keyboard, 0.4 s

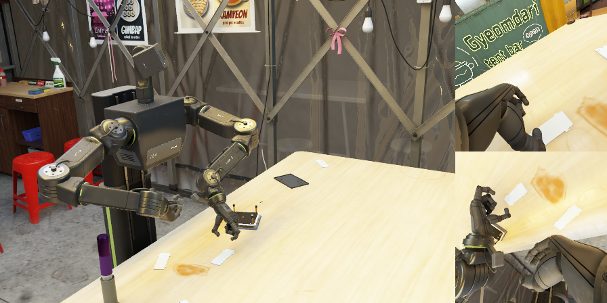R -192 635 1436, 28 -12 95, -7 99 15, 22, tips 13 22 105, 20 56 106, 5 57 106, -8 34 55, -18 33 50. L -44 769 1424, -14 97 -20, -83 0 56, 29, tips 13 -11 91, 13 -68 92, 5 -37 62, -8 -34 56, -18 -33 50. Base. Camera 837, -1 31 95, 100 5 0

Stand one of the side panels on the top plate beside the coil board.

R> a16 f49 s2 k5 q9 l3 x1 L> a5 f8 s2 q1 j1
